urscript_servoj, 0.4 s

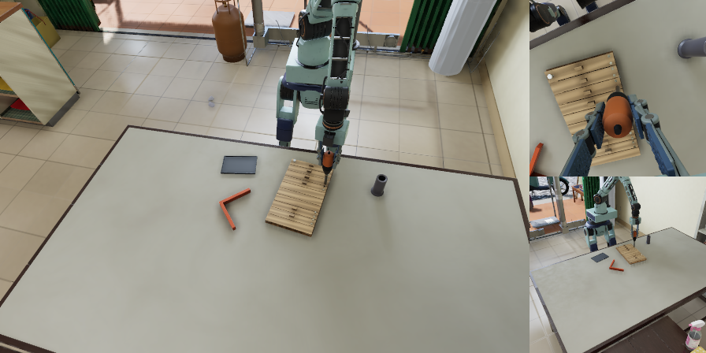R joints -27 34 -15 111 14 36 12, 476 121 161, 1 1 -100, 15 99 1, 37. Torso joints 409. Base. Camera 1201 130 1025, -57 -20 -80, -23 97 -8
servoj([-0.4716, 0.6001, -0.2571, 1.9341, 0.2512, 0.6284, 0.2009])
rq_move(187)
set_torso([0.409])
set_base([0.000, 0.000, 0.0000])

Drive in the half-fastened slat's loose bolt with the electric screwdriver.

servoj([-0.4618, 0.6109, -0.2477, 1.9311, 0.2605, 0.6256, 0.1919])
rq_move(205)
